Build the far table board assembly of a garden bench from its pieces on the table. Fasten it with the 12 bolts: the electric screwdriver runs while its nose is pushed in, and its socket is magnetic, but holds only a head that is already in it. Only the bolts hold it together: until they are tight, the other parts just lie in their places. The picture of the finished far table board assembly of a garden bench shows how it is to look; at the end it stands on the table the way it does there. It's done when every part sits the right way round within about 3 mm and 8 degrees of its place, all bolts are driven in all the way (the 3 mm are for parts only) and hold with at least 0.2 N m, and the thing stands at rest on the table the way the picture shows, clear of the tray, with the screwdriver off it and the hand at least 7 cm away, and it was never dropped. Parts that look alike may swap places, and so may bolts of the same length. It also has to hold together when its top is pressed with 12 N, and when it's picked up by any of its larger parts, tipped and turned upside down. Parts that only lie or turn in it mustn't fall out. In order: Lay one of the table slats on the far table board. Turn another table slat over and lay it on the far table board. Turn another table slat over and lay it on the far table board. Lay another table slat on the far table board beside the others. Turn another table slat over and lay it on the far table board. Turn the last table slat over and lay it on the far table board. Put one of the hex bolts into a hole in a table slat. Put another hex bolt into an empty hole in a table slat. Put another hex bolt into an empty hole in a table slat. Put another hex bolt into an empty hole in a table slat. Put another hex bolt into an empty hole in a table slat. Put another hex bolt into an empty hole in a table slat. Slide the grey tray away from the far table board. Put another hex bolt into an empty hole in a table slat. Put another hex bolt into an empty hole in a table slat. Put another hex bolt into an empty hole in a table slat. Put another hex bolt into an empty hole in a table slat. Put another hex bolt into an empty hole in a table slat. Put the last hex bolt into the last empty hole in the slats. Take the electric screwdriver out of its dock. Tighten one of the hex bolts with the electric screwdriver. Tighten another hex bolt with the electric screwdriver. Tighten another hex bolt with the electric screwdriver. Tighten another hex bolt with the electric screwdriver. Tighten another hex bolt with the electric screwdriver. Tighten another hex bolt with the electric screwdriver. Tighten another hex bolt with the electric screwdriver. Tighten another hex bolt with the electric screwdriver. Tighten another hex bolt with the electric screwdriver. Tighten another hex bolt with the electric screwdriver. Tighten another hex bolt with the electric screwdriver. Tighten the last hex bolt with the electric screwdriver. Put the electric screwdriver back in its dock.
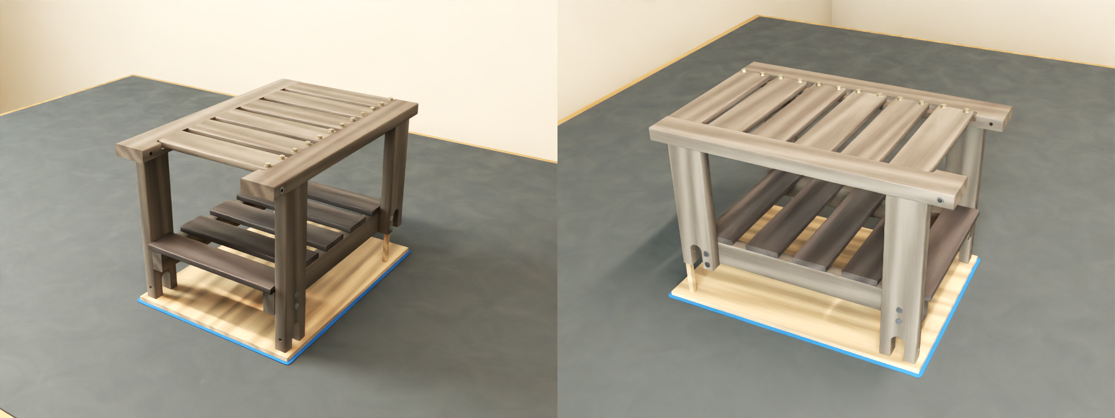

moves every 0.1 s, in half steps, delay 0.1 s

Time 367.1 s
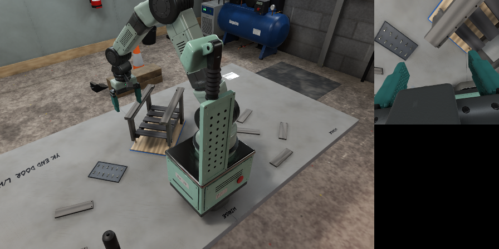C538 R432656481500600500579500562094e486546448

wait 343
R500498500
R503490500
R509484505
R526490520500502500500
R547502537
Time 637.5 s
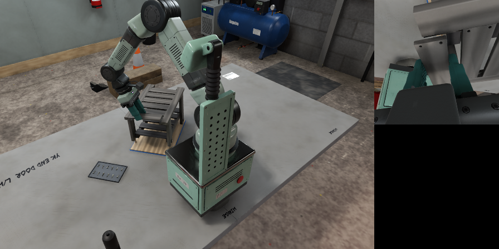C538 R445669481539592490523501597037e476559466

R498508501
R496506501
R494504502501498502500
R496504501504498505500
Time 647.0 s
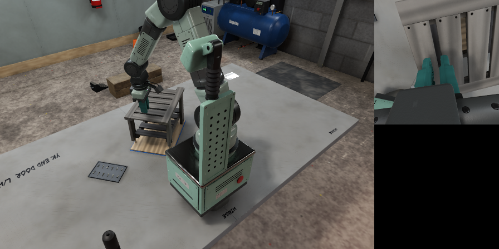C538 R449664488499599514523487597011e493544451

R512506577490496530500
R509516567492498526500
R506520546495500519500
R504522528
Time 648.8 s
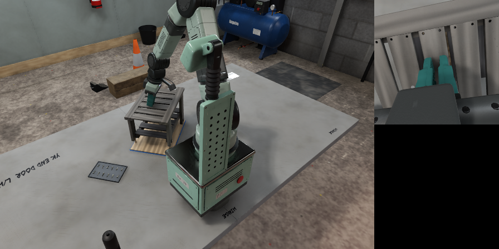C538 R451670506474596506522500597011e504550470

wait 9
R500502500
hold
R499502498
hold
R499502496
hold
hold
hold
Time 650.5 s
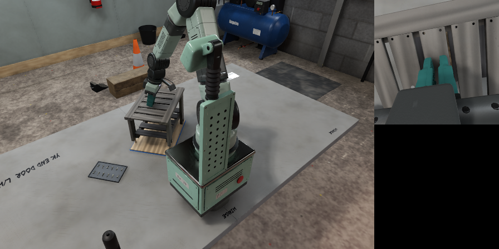C538 R451670506474596506522500597011e504549470

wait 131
R500500500
R499488498
R493474498
R471466492500504500500
R447466480500508500500
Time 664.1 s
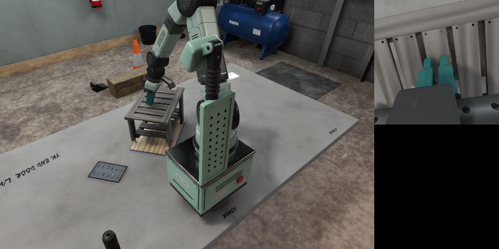C538 R450667506474596506523500597011e505548468

R429472467500518500500
R419480457500528500500
R424490448500536500500
R438500447500538500500
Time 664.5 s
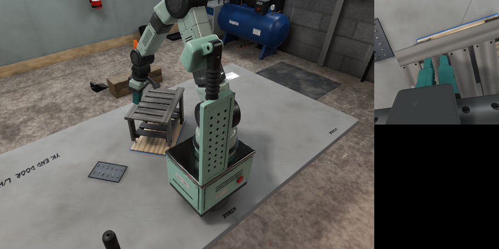C538 R435662498476597510537500593011e497546460

R449504444500540500500
R453506443500540500500
R458510436501540502500
R463516433502540503500
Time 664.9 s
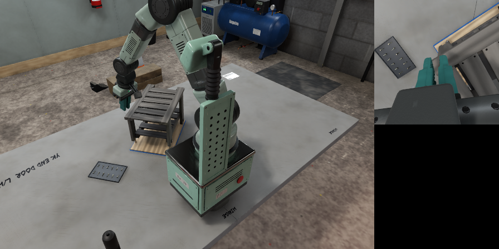C538 R425663486479596516562500578011e485546449

R471522434504538505500
R475524436506538505500
R481530439509538505500
R482536438511538507500
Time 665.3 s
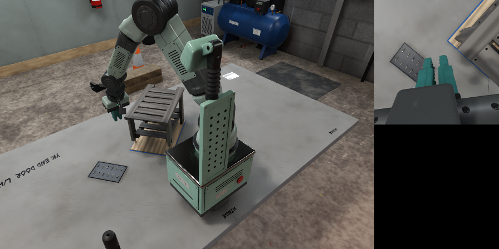C538 R419667473482595525581500558011e476548435

R487540444511536507500
R491544446512538506500
R497548454514538505500
R501554459514536505500
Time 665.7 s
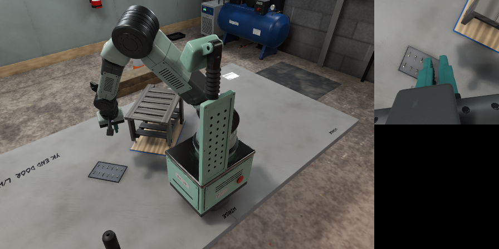C538 R416676462487592537594500535011e465555414

R504560466514536505500
R508564471514538502500
R509568475514536502500
R510570480513536500500
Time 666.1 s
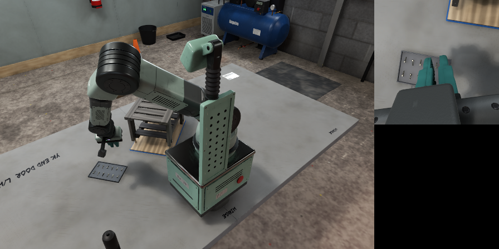C538 R417689455496587549600500508011e456570394

R508578484514534499500
R506582488514530499500
R505572491510522500500
R504562495506514498500
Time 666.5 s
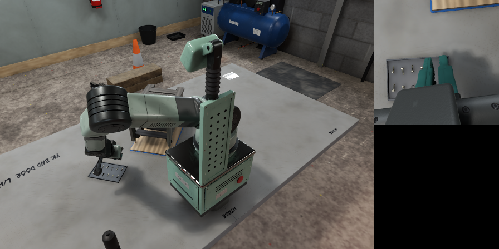C538 R419705452508582557599500485011e449591381

R503552498
R504540499500502500500
R503522500
R501508502
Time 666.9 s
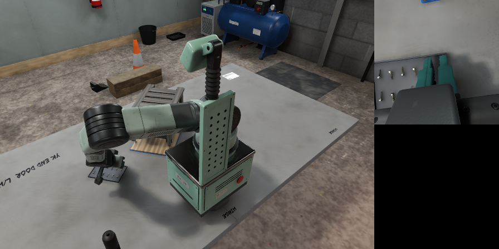C538 R420715451512581558598499480011e445603378

hold
hold
hold
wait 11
R500500500502500499500
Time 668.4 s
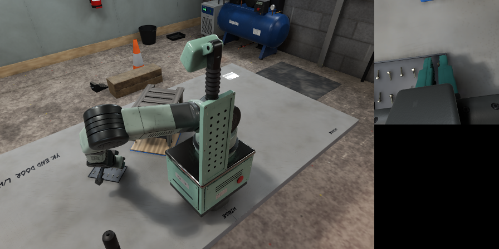C538 R420715451512581558598500481011e445603379

R500502500506500498500
R499506498511500494500
R499508498514498492500
R499508498515498491500
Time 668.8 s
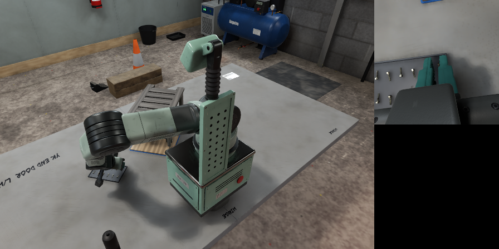C538 R420716451514577562598498481011e445606376

R500508500517498492500
R500508500517498492500
R502508499515498491500
R499508498515498491500
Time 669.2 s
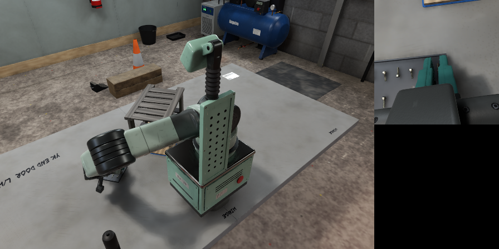C538 R420717451517569570598494482011e448616370

R499508498514498492500
R499508498509500495500
R500508500
hold
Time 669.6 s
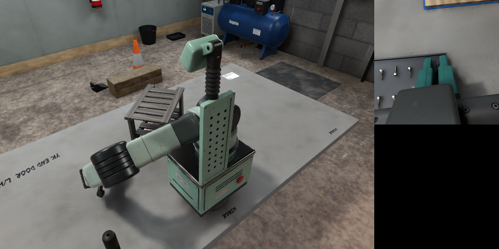C538 R419719451520562576598491482011e449624367

R500498500
R500498500
hold
hold
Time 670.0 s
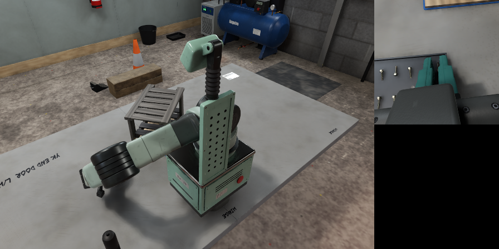C538 R419719451520562576598491482011e449624366

hold
hold
R500500500500500500489
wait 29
R500498500
R501486502
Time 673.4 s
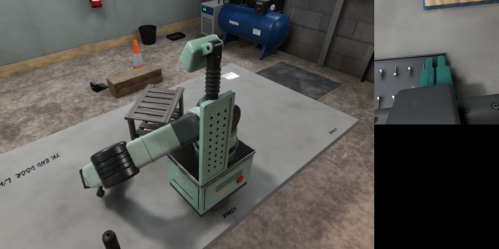C538 R419719451520562576598491482006e449624367

R501468504
R501448507496500501500
R501432512490502503500
R504418522481504505500
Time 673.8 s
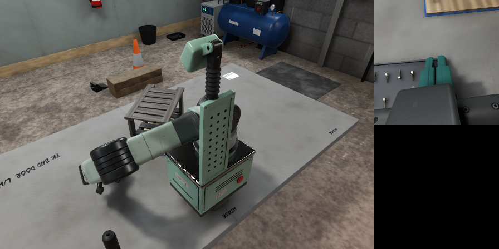C538 R419713452520563575598491482006e450619367

R503412530472504506500
R507418532466504509500
R510422533465504510500
R514426532465504510500
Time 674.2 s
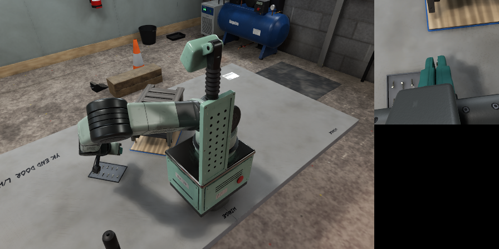C538 R420696457518577562598492481006e449592379

R514424535463504508500
R517430538462504509500
R519436541462506509500
R519440541465504510500
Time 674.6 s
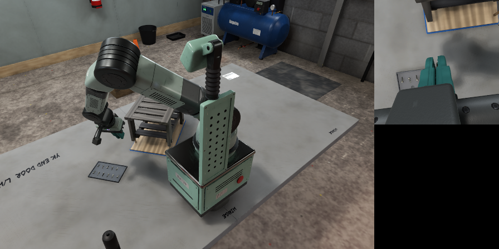C538 R424680464514591539598494480006e455567403

R518436547465504510500
R518440552463504511500
R519448561463504511500
R523454566463502511500
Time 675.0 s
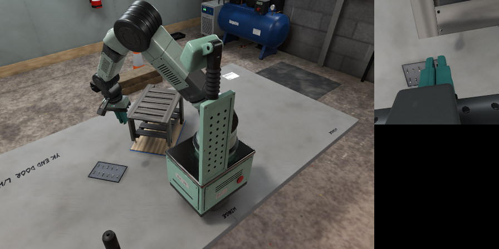C538 R427668474507599514598496479006e467553425

R526460566463502511500
R525466572463502511500
R524480573465502510500
R525500572469502509500
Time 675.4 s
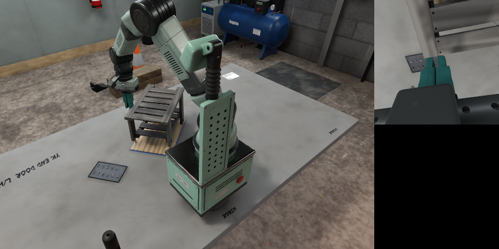C538 R432659488499599488598498478006e473551444

R525516569475502507500
R518530557484502505500
R512536541491500502500
R507532522496500501500
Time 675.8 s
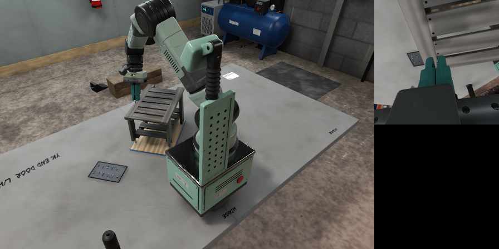C538 R437661501494595470597499477006e472558461

R504526512
R502514506
hold
hold
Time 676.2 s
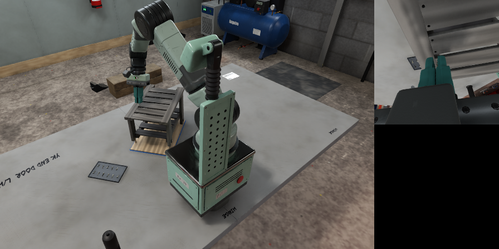C538 R438666505494594468597499477006e471562465

hold
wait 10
R500502497
R499504493
R498504491
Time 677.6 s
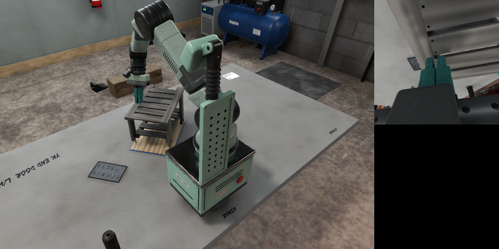C538 R438667504494594468597499477006e471562465

R498506491
R498508491
R499508493
R500506497
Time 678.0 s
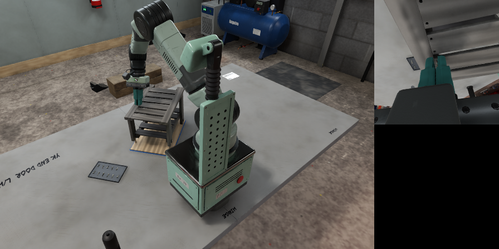C538 R438668503494594468597499477006e470562464

R500506500
R501506502
R501506502
hold
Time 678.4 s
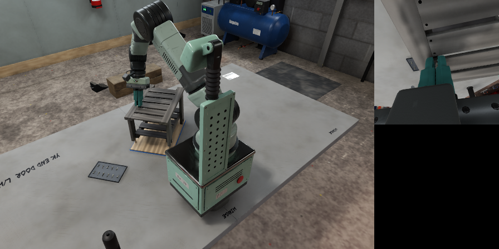C538 R438669503494594468597499477006e470563465

hold
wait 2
Re511496507
hold
hold
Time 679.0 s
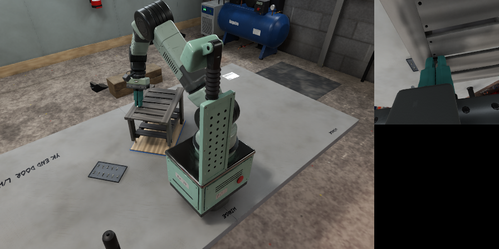C538 R438669503494595468597499477006e470563465

hold
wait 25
R500500500500500500514
R500500500500500500506
hold
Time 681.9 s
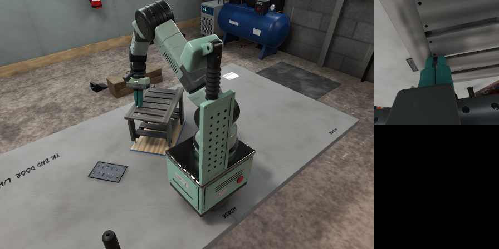C538 R438669503494595468597499477010e471562466

hold
hold
hold
R500494500
R500482500
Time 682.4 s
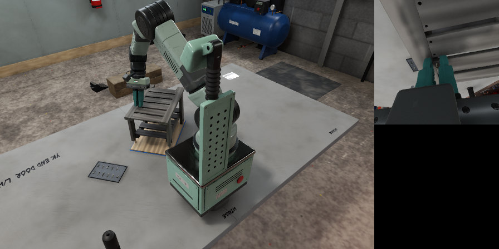C538 R438669503494595468597499477012e471562466

R495470491
R488464474503500500500
R479466453506500498500
R471474429513498497500
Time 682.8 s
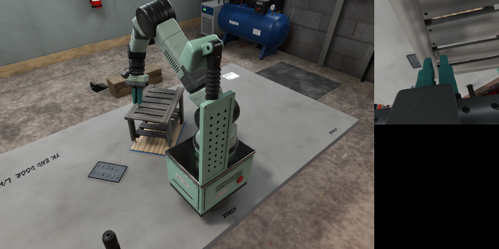C538 R437664500494595469597499477012e473559463

R465486419522498496500
R461498417529500492500
R459510418532500493500
R459518415535500493500
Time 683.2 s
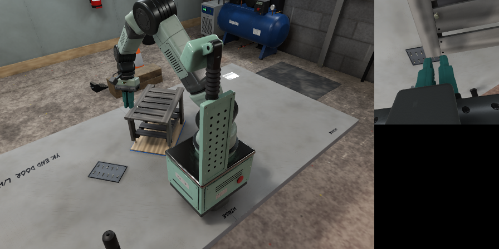C538 R430661485497598482597499477012e473552447

R464528417535498493500
R465540419534498491500
R467554425534500491500
R470564435535500493500
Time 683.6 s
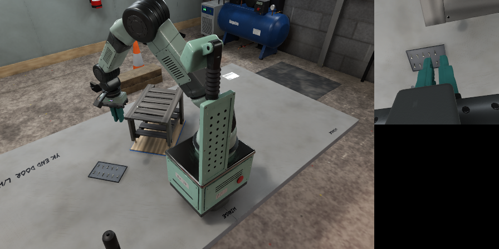C538 R422667467503600507598499478012e469552429

R476574446535500493500
R480582458535500493500
R484588469535500493500
R486594478535498493500
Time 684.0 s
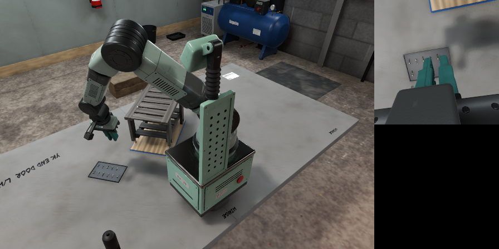C538 R417682456508595532597499478012e456565407

R489594486531498494500
R493592491526500495500
R495580496520500497500
R499572498513500497500
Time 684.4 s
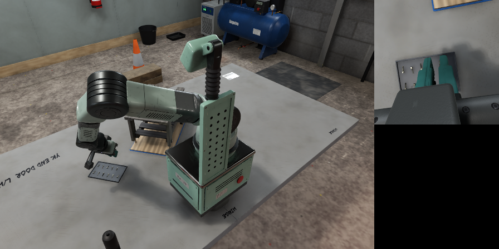C538 R414701452512585552598499478012e446589387

R502558499507498499500
R501544502
R500530500
hold
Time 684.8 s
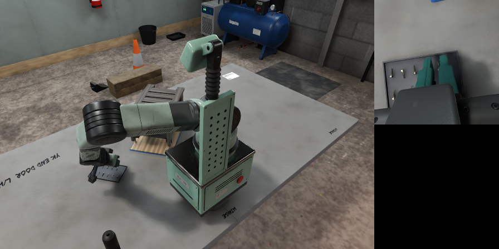C538 R414714452513581558598500479012e443603382

R500502500
hold
hold
hold
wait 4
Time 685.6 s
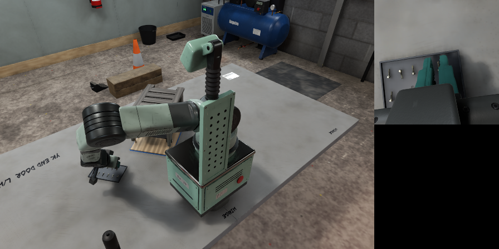C538 R414715452513581558598500479012e442604382

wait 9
R500504500509502498500
R499510498522502496500
R499514496532502493500
R500512497537500492500
R499510498528500494500
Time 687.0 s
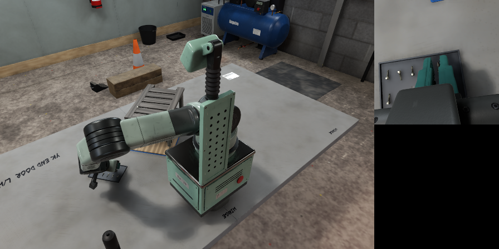C538 R414717452516572567597500477012e445614375

R499510498515500496500
R500508500
hold
R500500500500500500488
